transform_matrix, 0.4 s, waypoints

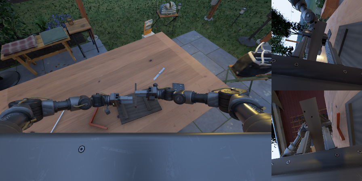R 439 -9 141, 0 100 1, 0 1 -100, 29. L 393 31 141, 0 -100 0, 0 0 -100, 46. Base. Head 0 60. Camera 117 -1 744, 50 0 -87, 0 -100 0
right matrix: 1.000 -0.004 0.002 0.439 -0.002 0.011 1.000 -0.009 -0.004 -1.000 0.011 0.141; gripper: 0.029
left matrix: -1.000 0.000 0.003 0.393 -0.003 0.003 -1.000 0.031 0.000 -1.000 -0.003 0.141; gripper: 0.046
base: 0.000 0.000 0.000
head: -0.002 1.048

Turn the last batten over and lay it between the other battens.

right matrix: 1.000 0.005 0.002 0.438 -0.002 -0.051 0.999 -0.007 0.005 -0.999 -0.051 0.138; gripper: 0.017
left matrix: -1.000 0.001 0.003 0.389 -0.003 0.037 -0.999 0.066 -0.001 -0.999 -0.037 0.140
head: 0.001 1.046
